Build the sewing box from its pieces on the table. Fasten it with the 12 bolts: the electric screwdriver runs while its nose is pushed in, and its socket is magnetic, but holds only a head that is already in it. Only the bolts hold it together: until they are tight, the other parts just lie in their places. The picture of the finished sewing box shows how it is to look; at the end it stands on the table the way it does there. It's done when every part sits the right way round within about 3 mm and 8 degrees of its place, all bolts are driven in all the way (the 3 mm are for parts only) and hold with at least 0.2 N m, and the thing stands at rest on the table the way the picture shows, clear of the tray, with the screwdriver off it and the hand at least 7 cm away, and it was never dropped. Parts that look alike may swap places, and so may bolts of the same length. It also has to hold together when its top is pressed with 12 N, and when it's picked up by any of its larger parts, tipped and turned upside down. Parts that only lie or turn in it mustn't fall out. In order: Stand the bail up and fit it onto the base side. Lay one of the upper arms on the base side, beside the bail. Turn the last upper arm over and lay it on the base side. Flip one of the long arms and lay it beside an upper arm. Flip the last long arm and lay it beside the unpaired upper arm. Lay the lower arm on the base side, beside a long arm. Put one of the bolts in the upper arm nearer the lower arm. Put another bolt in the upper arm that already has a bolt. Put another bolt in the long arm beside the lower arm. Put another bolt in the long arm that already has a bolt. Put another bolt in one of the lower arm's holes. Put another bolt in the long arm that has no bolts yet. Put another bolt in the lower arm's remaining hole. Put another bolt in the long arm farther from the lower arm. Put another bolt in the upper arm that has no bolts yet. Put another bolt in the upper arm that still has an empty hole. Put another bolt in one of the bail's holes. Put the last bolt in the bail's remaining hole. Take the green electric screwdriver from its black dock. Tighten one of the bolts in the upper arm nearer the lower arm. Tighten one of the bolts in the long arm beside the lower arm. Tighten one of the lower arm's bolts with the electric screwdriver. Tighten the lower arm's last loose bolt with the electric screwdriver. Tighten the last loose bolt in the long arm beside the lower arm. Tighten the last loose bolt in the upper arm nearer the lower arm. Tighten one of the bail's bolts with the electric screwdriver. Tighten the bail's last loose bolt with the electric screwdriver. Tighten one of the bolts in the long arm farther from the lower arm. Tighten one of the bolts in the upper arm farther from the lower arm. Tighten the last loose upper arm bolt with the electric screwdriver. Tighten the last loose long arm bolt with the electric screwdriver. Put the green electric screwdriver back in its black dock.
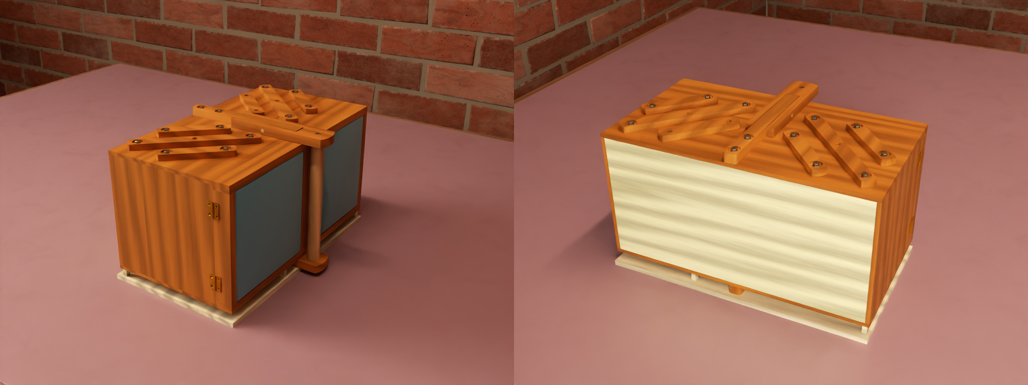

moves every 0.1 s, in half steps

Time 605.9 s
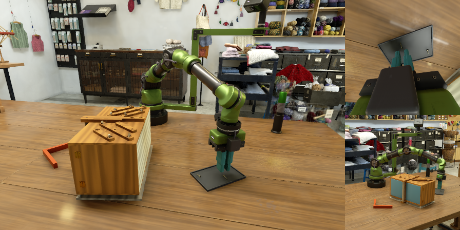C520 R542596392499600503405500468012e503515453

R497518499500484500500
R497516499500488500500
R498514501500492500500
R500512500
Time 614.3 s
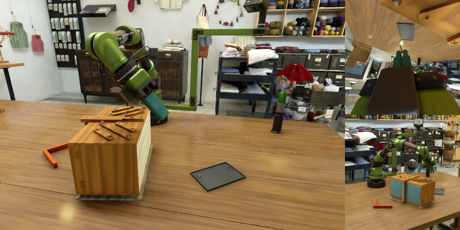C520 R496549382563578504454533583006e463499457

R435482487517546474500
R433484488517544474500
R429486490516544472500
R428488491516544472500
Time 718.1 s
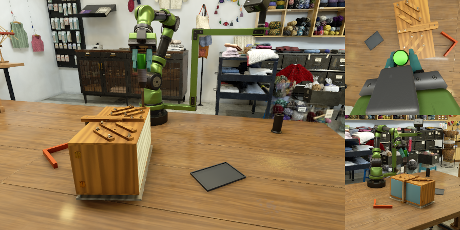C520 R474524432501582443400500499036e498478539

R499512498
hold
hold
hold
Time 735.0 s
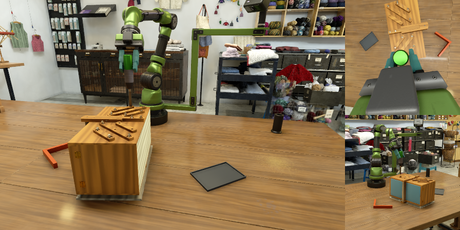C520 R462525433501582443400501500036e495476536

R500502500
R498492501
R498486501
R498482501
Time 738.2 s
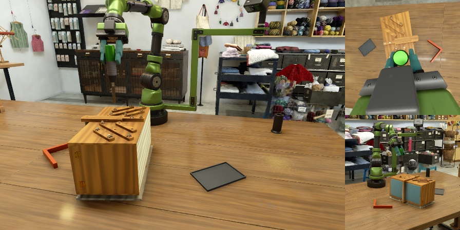C520 R451517422501582443400501500036e484472525

R500518496
R501520497
R500514500
R500508500
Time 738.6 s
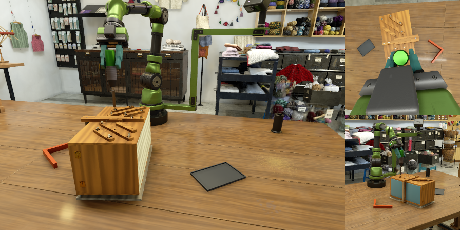C520 R451521422501582443400501500036e484472524

R500506500
R501504502
R499502503
R500502504
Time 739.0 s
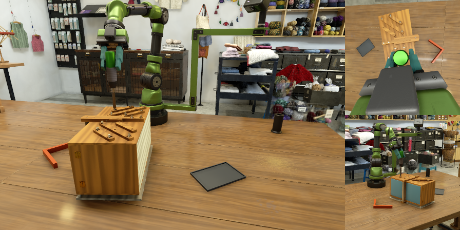C520 R451522422501582443400501500036e484472524

hold
R501502502
R500504500
R498506501
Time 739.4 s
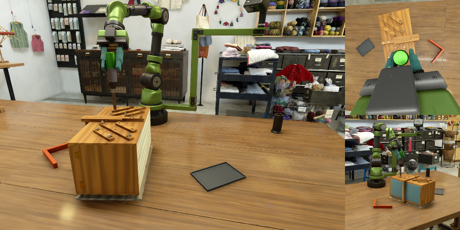C520 R451523422501582443400501500036e484472525

R500510500
R500510500
R500510500
hold
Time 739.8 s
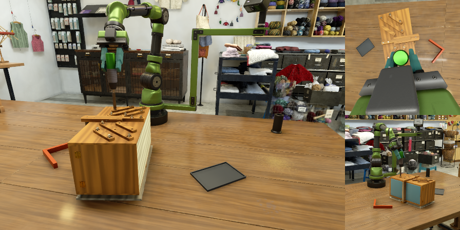C520 R451523422501582443400501500036e484472525

hold
hold
hold
hold
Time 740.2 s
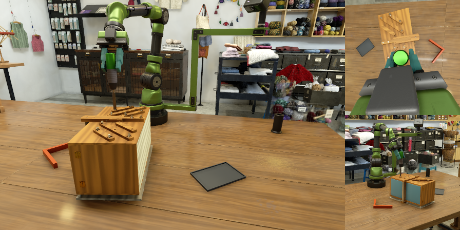C520 R451524422501582443400501500036e484472525

hold
hold
hold
hold
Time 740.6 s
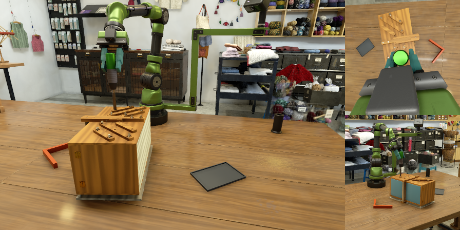C520 R451524422501582443400501500036e484472525

hold
R499508498
hold
R500508500
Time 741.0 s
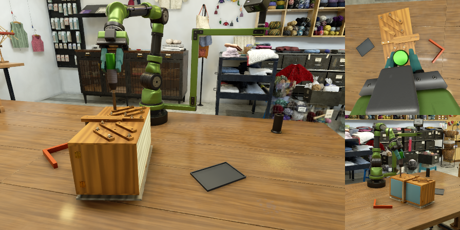C520 R451524422501582443400501500036e484472524

hold
R500510500
hold
hold
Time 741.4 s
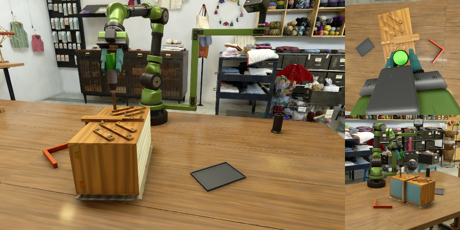C520 R451524422501582443400501500036e484472525

hold
R500510500
hold
hold
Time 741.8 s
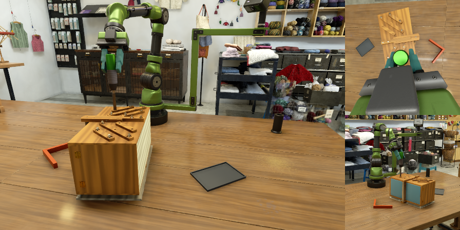C520 R451524422501582443400501500036e484472525

hold
hold
hold
hold
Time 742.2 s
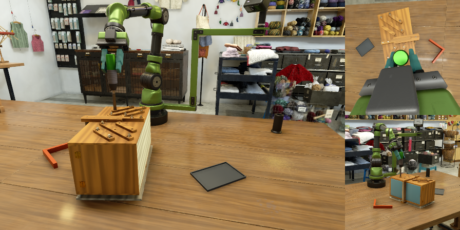C520 R451524422501582443400501500036e484472525

hold
R500510500
R500512500
hold
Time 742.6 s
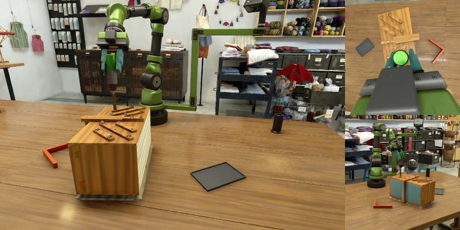C520 R451525422501582443400501500036e484472525

hold
hold
R500510500
hold
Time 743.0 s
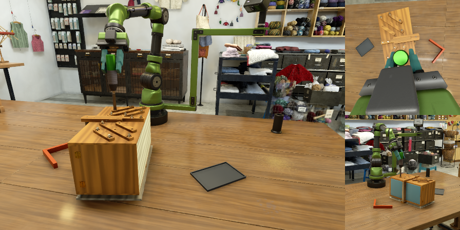C520 R451525422501582443400501500036e484472525

hold
hold
hold
hold
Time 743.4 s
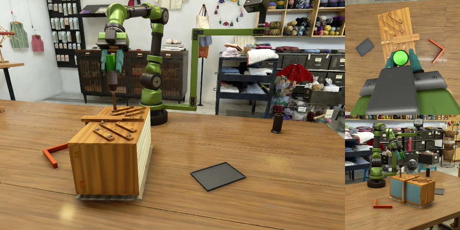C520 R451525422501582443400501500036e484472525

hold
hold
hold
R500510500
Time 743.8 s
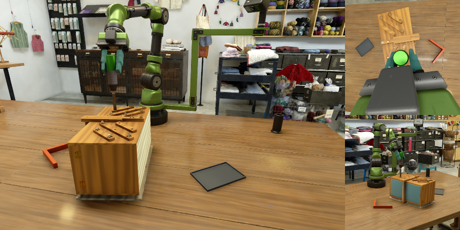C520 R451525422501582443400501500036e484472525

hold
hold
hold
R500510500
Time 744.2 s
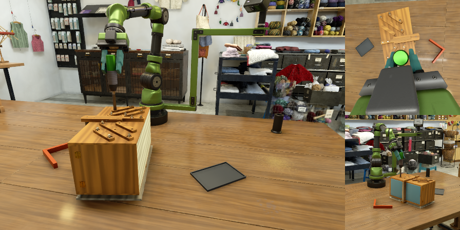C520 R451525422501582443400501500036e484472525

hold
hold
hold
hold
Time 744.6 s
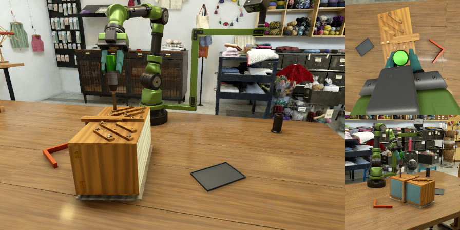C520 R451525422501582443400501500036e484472525

hold
hold
hold
hold
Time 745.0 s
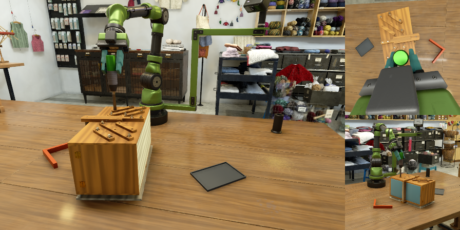C520 R451525422501582443400501500036e484472525

hold
hold
hold
hold
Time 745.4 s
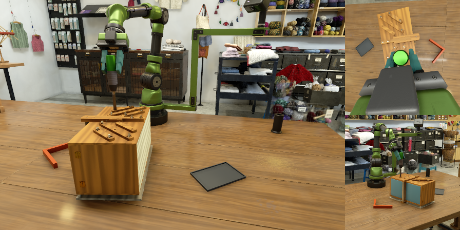C520 R451525422501582443400501499036e484472525

hold
hold
hold
hold
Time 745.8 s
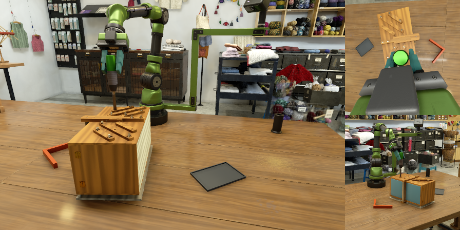C520 R451525422501582443400501499036e484472525

hold
hold
hold
hold
